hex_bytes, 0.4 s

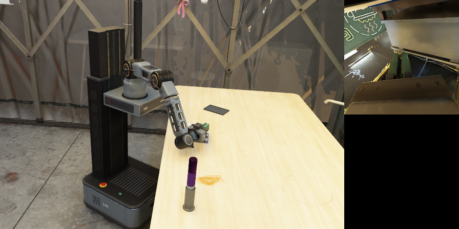R 219 759 1536, 64 -8 76, -76 1 65, 6. Base. Camera 1613, 2 41 91, 100 -5 0

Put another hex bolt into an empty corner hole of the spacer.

82D8117DA81C7E57FFFFF800800800
